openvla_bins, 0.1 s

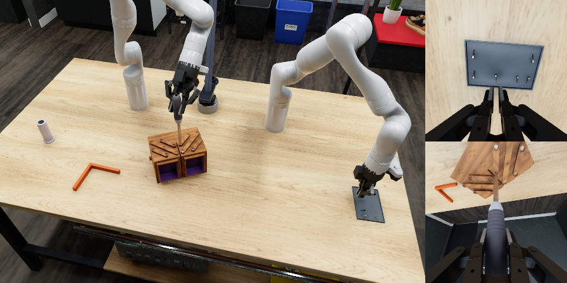R -120 -118 1147, -29 95 11, 90 31 -31, 29. L 541 181 1226, -1 71 70, -9 70 -71, 8. Camera 1046, 1 -71 -70

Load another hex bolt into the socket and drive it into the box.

128 128 128 128 128 128 0 128 128 128 128 128 128 27
